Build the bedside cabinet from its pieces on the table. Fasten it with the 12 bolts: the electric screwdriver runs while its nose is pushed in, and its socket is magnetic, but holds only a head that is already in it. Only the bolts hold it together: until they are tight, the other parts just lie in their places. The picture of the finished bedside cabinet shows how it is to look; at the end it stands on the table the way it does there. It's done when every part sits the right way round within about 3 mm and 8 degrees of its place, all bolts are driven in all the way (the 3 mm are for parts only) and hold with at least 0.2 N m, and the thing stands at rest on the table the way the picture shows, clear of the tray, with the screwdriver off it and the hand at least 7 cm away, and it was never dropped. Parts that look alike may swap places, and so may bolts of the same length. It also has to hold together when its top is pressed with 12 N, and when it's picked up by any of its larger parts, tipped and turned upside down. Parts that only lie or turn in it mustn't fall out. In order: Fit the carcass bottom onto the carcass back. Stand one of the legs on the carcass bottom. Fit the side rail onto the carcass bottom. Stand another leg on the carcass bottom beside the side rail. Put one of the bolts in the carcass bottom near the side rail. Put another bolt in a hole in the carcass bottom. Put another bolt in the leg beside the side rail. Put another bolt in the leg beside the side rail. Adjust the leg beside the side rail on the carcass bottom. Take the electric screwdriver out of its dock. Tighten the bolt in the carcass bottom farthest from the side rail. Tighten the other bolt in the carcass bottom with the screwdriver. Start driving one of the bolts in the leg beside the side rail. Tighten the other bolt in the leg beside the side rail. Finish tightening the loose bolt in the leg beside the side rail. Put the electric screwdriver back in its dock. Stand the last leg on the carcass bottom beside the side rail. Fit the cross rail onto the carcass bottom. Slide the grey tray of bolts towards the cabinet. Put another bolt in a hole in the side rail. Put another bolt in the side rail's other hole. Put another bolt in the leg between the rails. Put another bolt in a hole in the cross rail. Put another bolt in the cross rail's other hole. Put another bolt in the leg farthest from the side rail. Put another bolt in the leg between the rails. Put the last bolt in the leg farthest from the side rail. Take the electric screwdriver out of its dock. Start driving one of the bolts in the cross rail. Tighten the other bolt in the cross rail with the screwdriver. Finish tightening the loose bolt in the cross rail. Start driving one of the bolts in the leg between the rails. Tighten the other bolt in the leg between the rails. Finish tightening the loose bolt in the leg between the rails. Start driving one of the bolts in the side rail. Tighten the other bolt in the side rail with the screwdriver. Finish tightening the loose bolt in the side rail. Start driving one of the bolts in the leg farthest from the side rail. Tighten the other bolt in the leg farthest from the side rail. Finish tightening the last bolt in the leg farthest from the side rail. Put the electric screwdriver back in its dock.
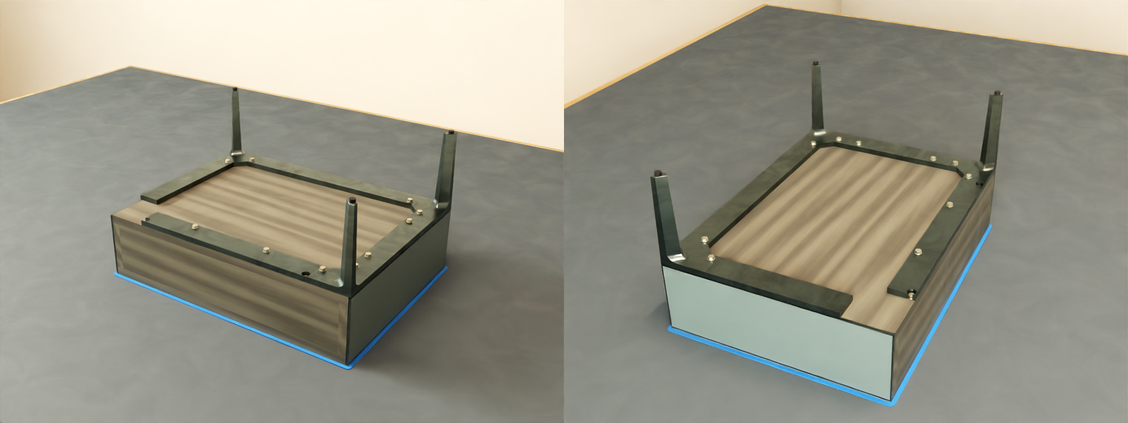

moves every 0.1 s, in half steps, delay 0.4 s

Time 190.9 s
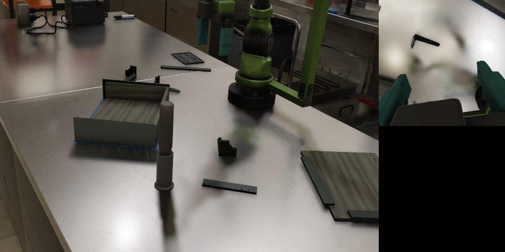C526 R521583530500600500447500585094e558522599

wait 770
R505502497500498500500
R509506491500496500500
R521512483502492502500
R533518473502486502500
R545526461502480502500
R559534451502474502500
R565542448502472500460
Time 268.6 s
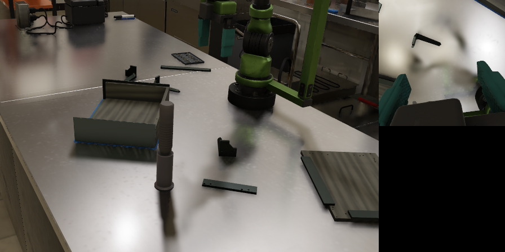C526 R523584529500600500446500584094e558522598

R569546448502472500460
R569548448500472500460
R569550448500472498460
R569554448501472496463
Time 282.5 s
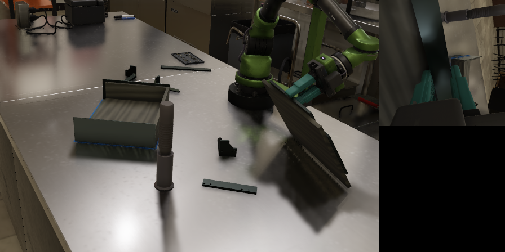C526 R570604502420556477446417485025e571535567

R444496485500500500500
R455496489
R469498493
R483498495
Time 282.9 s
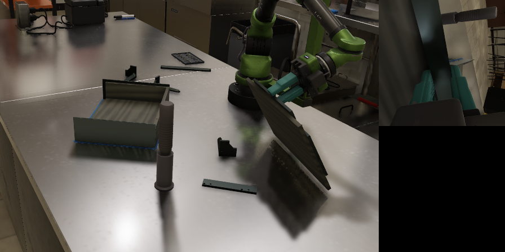C526 R557603498419553477449415486025e564535567

R494498499
R498498500
hold
hold
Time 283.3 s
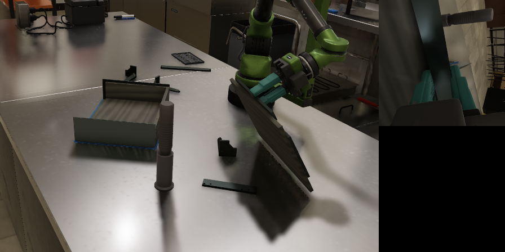C526 R547603495418553477449415486025e560534568

R502498500
hold
hold
hold
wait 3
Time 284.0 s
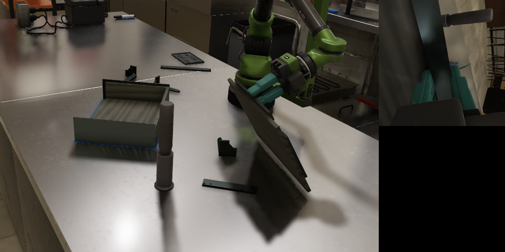C526 R546603495418553477449415486025e560534568

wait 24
R502494500
R502490500
R495484505
R488478512
R474472524500502500500
R460468534500504502500
R442468545500506502500
R430470556500508502500
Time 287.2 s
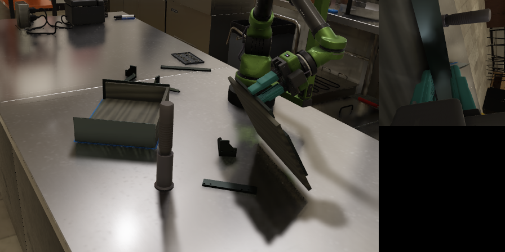C526 R546601496418553477449415486025e560533569

R425472561500508502500
R425476563500508502500
R425478563500510500500
R427478563498512500500
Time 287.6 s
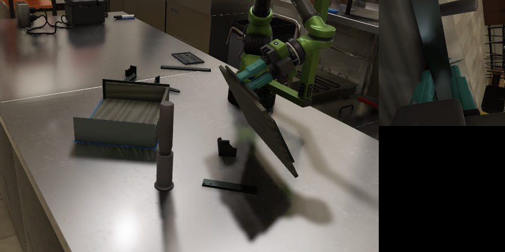C526 R537595502417552478450415487025e559528578

R427478561498512500500
R425480561498512500500
R423482561500510498500
R421482562498510498500
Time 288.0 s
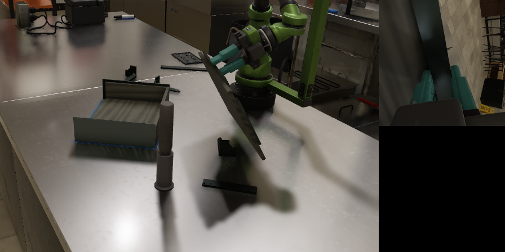C526 R520590515416551483450414491025e559523593

R421482562498512498500
R421482560498514500500
R420486558500512498500
R418488558500512498500
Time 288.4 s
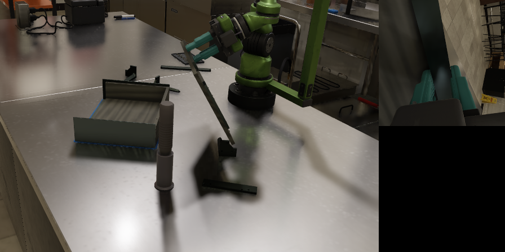C526 R504586528415551489449414496025e563521603

R418488556498512498500
R419490552498510498500
R428494545500510498500
R441496539500508498500
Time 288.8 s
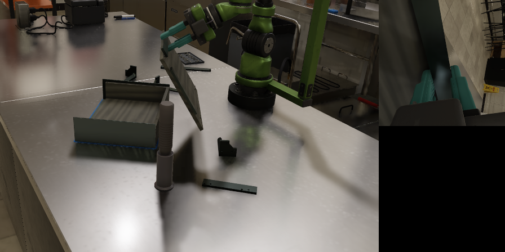C526 R486583541414551495448414502025e565521608

R459496526500506498500
R475498516
R487498506
hold
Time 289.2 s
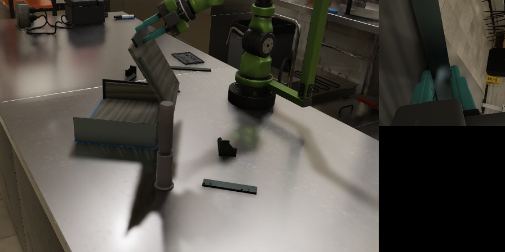C526 R469582552415552502448415506025e562521607

hold
hold
hold
hold
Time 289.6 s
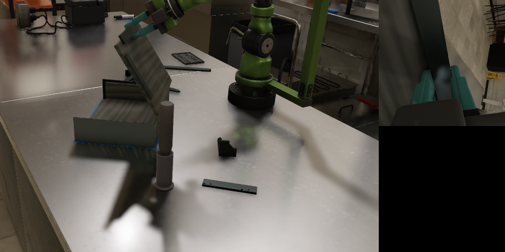C526 R462581556415553504448415507025e560521606

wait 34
R502500500
R502504500
R500508500500500498500
R500512498
R500514500
R500512500
R500508502
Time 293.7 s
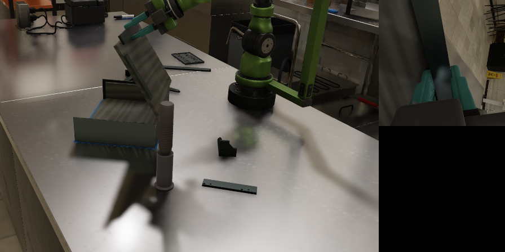C526 R462582556415553504448415508025e560521606

R499506504500500498500
R499506504501500496500
R497506504
R496504501501500496500
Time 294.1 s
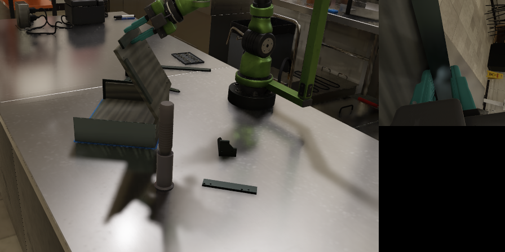C526 R462585556415553504447415507025e559521605

R494506499503500494500
R495508495505500495500
R493512495505500495500
R491514494505498493500
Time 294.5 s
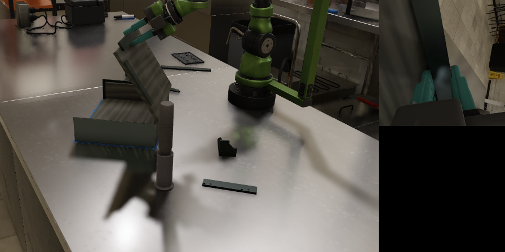C526 R462586557416554504446416508025e558521605

R484514497504498488500
R478516500503500484500
R473520502501500482500
R473522502499498480500
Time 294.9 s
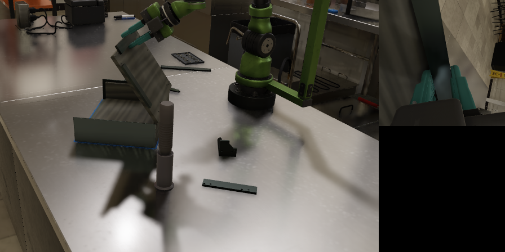C526 R460588556418557505444418506025e556521603

R473522502499498480500
R473524504499500480500
R469528501500498478500
R469534501498498475500
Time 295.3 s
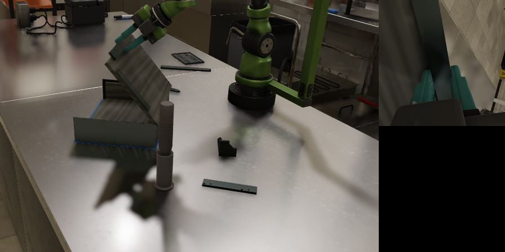C526 R456592556424565506435424505025e551523601

R471538501498500473500
R471538501498500473500
R473538502498500475500
R475540502498500475500e441530503
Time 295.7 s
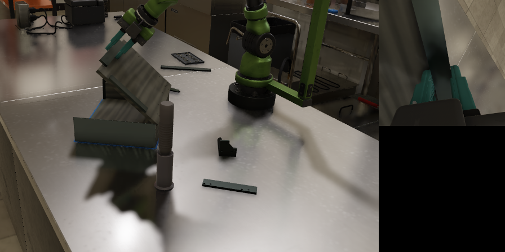C526 R449598556436577505424436506025e543525598

R477540502498500475500
R479542505498500475500
R481544503498500475500
R481546503498500473500
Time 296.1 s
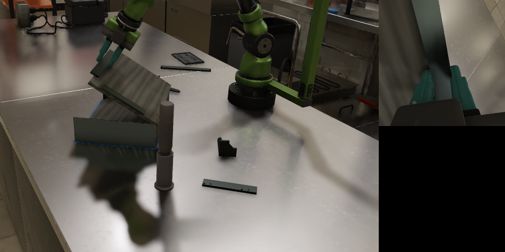C526 R443607556453588504412452507025e530530597

R484546501498500475500
R488542500500500478500
R492530501498500486500
R496516501499500492500
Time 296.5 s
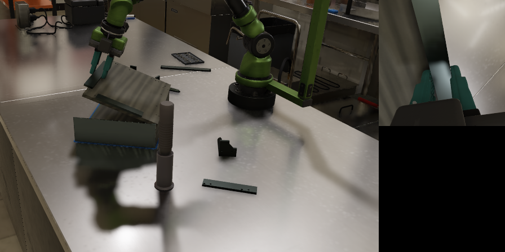C526 R439616557471596502405470507025e518539597

R498506500
hold
hold
hold
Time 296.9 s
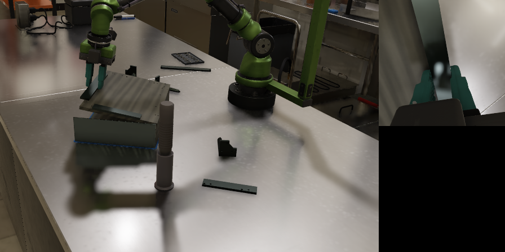C526 R436625557487599501401487508025e508549595

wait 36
R500502500
R500504500501500496500
R500508500501500494500
R498510500499500492500
R498512500500500490500
R498512502499500492500
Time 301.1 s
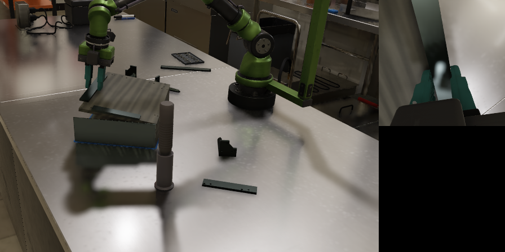C526 R436626557489599501401489508025e507550595

R500514502499500492500
R498514502499500492500
R498512500501500492500
R500510500499500494500
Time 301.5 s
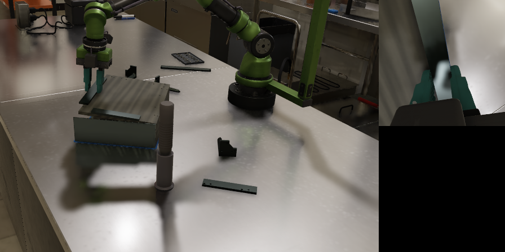C526 R435628557494600501400494508025e504553594

R502508502
R500504502500500498500
hold
hold
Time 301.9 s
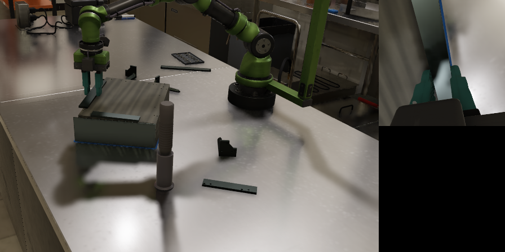C526 R435631557500600501400500508025e502558593

hold
hold
hold
hold
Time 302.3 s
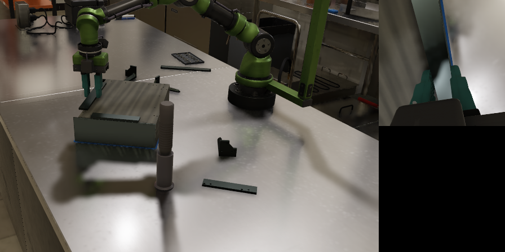C526 R435633557502600500400502508025e501559593

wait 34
R502502502500500500514
R502502502500500500511
hold
hold
hold
hold
hold
hold
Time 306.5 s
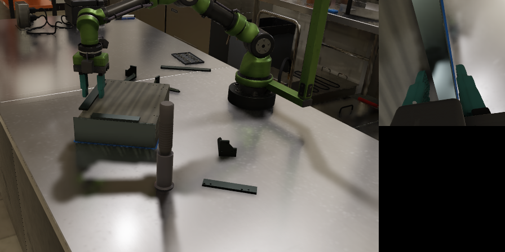C526 R435633557502600500400502508039e501559593

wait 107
R500498500
R500490500
R498478500
R498468500
R503460496498500500500
R513454492
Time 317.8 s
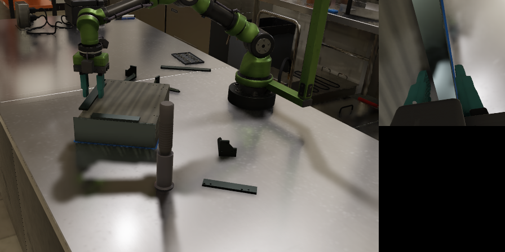C526 R435633557502600500400502508036e501559593

R529460486498498500500
R548472479496498499500
R567486472494500499500
R585498465492500499500
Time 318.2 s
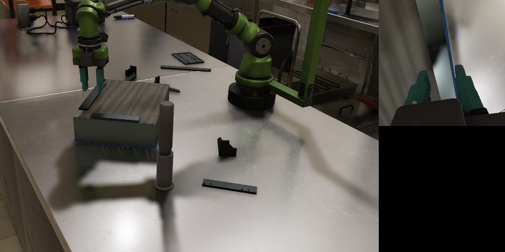C526 R435626557502600500400502508036e502557593

R593508462492498499496
R593512462494498499500
R593514464494498499500
R593516464492498501506
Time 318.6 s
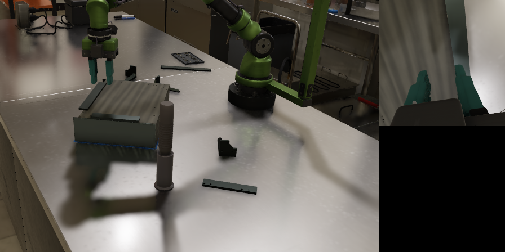C526 R445620553502600497400502507036e509548595

R593518464
R595518467494500499500
R595518467492498499500
R593520466492498501500
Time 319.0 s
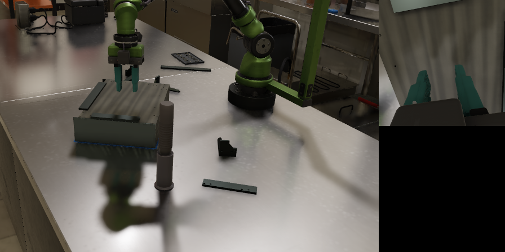C526 R465622545502600492400503506036e519538597

R595522465494498501500
R595524465494498501500
R595526465492498501500
R595528467492498501500
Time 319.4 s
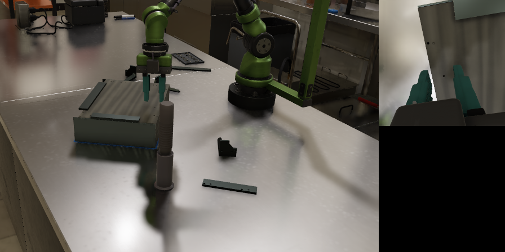C526 R483626539502599487400503505032e529531597

R590530470492496501500
R587536474492496501500
R578536478492496501500
R566530480492496501500
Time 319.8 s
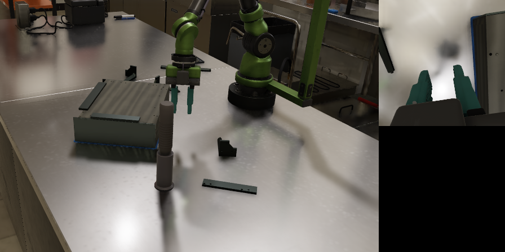C526 R506632531501598481400502503032e536528595

R549522484494498501500
R534516487496498501500
R519510493
hold
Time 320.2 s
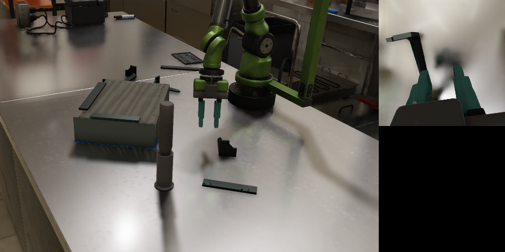C526 R524639525501597476400501501032e540528591

hold
hold
hold
hold
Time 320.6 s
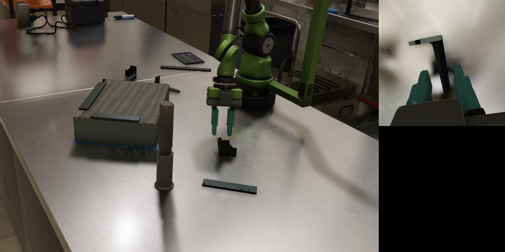C526 R532643523500596472400500499032e542528588

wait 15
R500504500
R500508498
R501514496
R499518494
R499524494
R499526494
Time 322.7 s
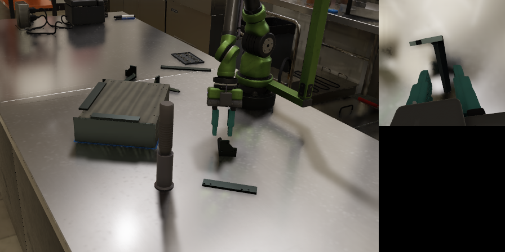C526 R532643523500596472400500499032e542528587

R499522494
R501516494
R500510498
hold
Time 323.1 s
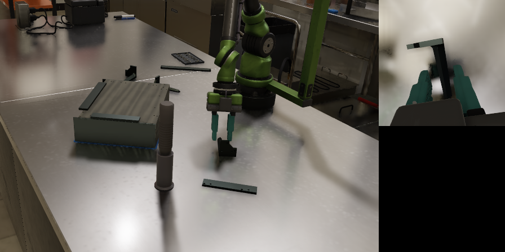C526 R532647521500596472400500499032e540530584

R500502500
R500500498500500500468
R500500500
R500500500
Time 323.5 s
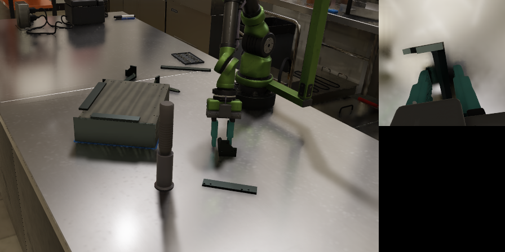C526 R532651520500596472400500499032e539532581

hold
hold
hold
hold
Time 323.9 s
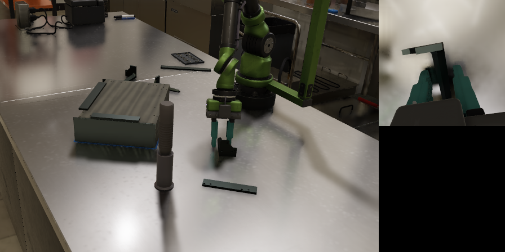C526 R532651520500596472400500499024e539532580

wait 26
R500502500
R500498500
R500488500
R498476502
R494468501504496503500
R488466500507490505500
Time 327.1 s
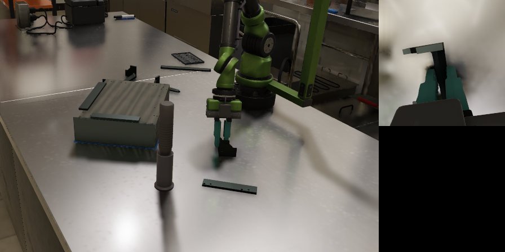C526 R532651520500596472400500499015e539532581

R480466499511486506500
R470470499515482508500
R462472500517476511500
R455474501518474513500
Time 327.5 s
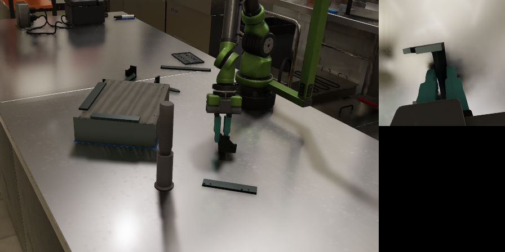C526 R532646521500596473400499498015e540530584

R453474503520474515500
R453474503522474516500
R451474504522474516500e489508490
R448474506522474516500
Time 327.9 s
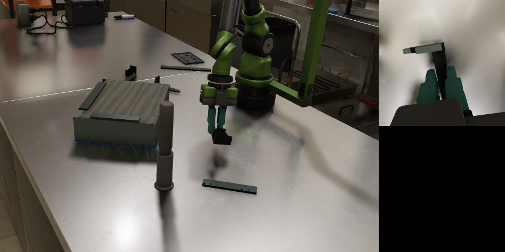C526 R526640520497598483401494484015e541529585

R446474508519476517500
R444472507519476517500
R442470509521476518500
R440468509521476520500
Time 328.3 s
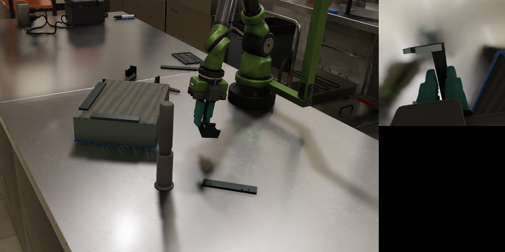C526 R516634521488599497408488464015e539531583

R438470508519478519500
R436470508519478519500
R434470510521478522500
R429468511521480524500
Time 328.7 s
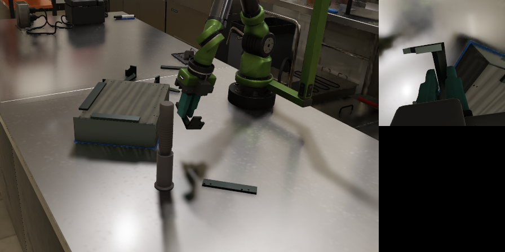C526 R505629522477597507417484447015e538532581

R427470513521480524500
R427472513521480524500
R427476511519480523500
R428478509518480525500
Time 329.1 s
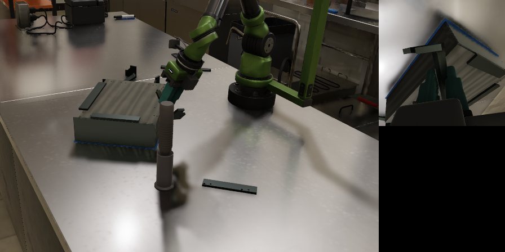C526 R490621524459589517431482430015e538533578

R428480505518480525500
R429484503518482525500
R429490503518482525500
R429492499518482525500
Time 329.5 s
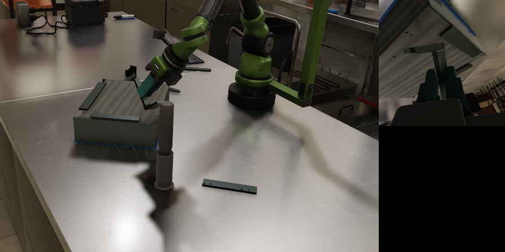C526 R474615527441578522446482418015e537535576

R430498495516480525500
R431504491516480525500
R431510489516480525500
R433516485516480525500
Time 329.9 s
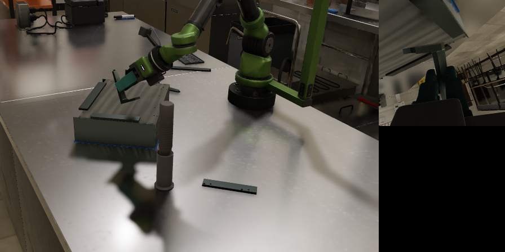C526 R458612528425562522461486409015e536538573

R440518484516480525500
R450520482513482520500
R462518484510486516500e481532483
R475512490507492509500
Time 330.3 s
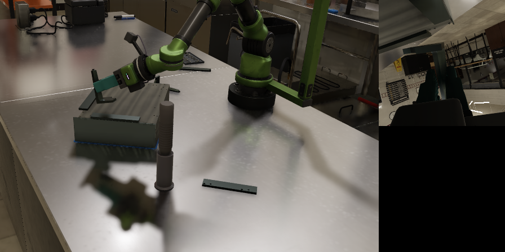C526 R443613526412544517477492403015e532544567

R486508496503496505500
R496504497502498502500
hold
R500500500
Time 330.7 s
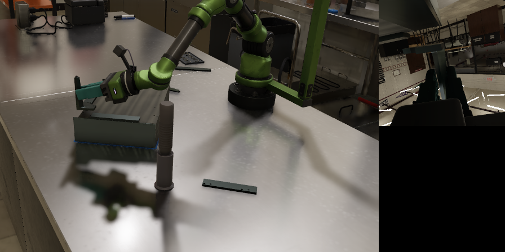C526 R432617522405529509490499401015e528552562

hold
hold
hold
hold
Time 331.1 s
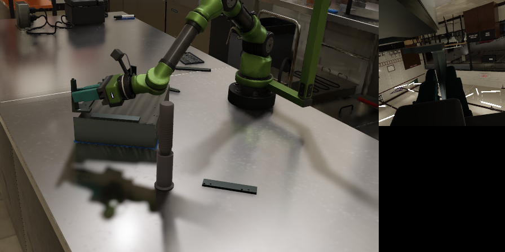C526 R430618521404526508492501400015e527554561

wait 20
R502504500500502500500
R502508500502504502500
R500512498504504503500
R500512500502504500500
R502510502502504500500
R502506502
